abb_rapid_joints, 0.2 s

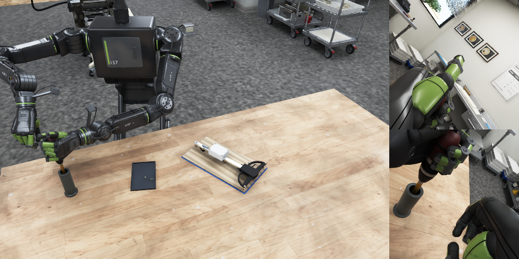R joints 88 59 -85 105 63 -66 47, 543 -261 171, 0 0 -100, 100 7 0, 1, tips 17 35 106, 18 59 108, 6 43 74, -10 41 65, -21 39 59. L joints 52 -6 -52 59 24 1 100, 622 -219 250, 9 -99 11, -99 -10 -13, 0, tips 66 -94 79, 21 -36 72, 5 -29 62, -11 -29 61, -28 -43 74. Torso joints 360. Base. Camera 1395 276 907, -78 3 -62, 3 100 1
T_ROB_R: MoveAbsJ [87.9,58.7,-85.3,105.3,63.4,-66.4,47.2], vmax, fine, tool0;
T_ROB_R: g_MoveTo 1.2;
T_ROB_R: Set_thumb [17.3,34.9,106.1];
T_ROB_R: Set_index [18.2,59.1,107.7];
T_ROB_R: Set_middle [6.1,43.1,73.9];
T_ROB_R: Set_ring [-9.9,40.7,65.4];
T_ROB_R: Set_little [-21.5,39.2,59.2];
T_ROB_L: MoveAbsJ [52.4,-5.8,-52.5,59.3,24.3,1.2,100.2], vmax, fine, tool0;
T_ROB_L: g_MoveTo 0.0;
T_ROB_L: Set_thumb [66.4,-94.4,79.2];
T_ROB_L: Set_index [21.3,-36.0,72.4];
T_ROB_L: Set_middle [4.9,-29.5,62.5];
T_ROB_L: Set_ring [-10.9,-28.8,61.4];
T_ROB_L: Set_little [-28.4,-42.8,74.0];
Set_torso [360.0];
Set_base [0.0,0.0,0.0];

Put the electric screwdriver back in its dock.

T_ROB_R: g_MoveTo 1.3;
T_ROB_R: Set_thumb [17.7,35.3,106.1];
T_ROB_R: Set_index [17.9,58.1,107.6];
T_ROB_R: Set_middle [6.0,43.2,73.9];
T_ROB_R: Set_ring [-9.9,40.7,65.5];
T_ROB_R: Set_little [-21.3,39.2,59.3];
T_ROB_L: MoveAbsJ [51.3,-6.0,-54.0,56.2,24.4,4.8,99.8], vmax, fine, tool0;
T_ROB_L: Set_thumb [64.0,-95.8,80.3];
T_ROB_L: Set_index [21.4,-36.2,67.8];
T_ROB_L: Set_middle [4.9,-32.7,57.9];
T_ROB_L: Set_ring [-11.2,-31.1,58.4];
T_ROB_L: Set_little [-28.6,-43.3,72.4];
Set_base [0.0,0.1,0.0];
